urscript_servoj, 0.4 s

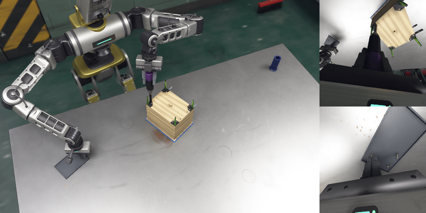R joints 94 59 -124 99 -93 59 72, 417 -325 779, 0 0 -100, -52 -85 0, 1. L joints 100 39 -73 118 96 -93 43, 391 83 1073, 25 -19 -95, 62 78 1, 34. Torso joints 383. Base. Camera 1176 -326 2148, -49 29 -82, 52 85 -1
servoj([1.6384, 1.0299, -2.1702, 1.7288, -1.6241, 1.0275, 1.2488]) # right
rq_move(253) # right
servoj([1.7455, 0.6763, -1.2776, 2.0665, 1.6683, -1.6259, 0.7455]) # left
rq_move(177) # left
set_torso([0.383])
set_base([0.000, 0.000, 0.0000])

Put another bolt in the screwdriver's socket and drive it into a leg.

servoj([1.6902, 1.1202, -2.1311, 1.8642, -1.6862, 0.9719, 1.1717]) # right
rq_move(255) # right
servoj([1.7406, 0.6745, -1.2815, 2.0629, 1.6687, -1.6261, 0.7435]) # left
rq_move(200) # left
set_base([0.000, 0.000, -0.0002])
